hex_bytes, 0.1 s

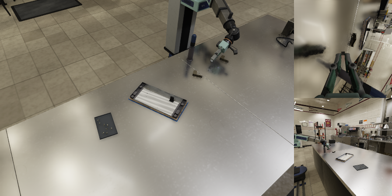R 461 839 1122, -65 51 -56, -27 -85 -46, 10. Base. Camera 1647, -1 74 67, 100 1 0

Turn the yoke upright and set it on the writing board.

7F97FA7FA7B283C67DE8F800800800
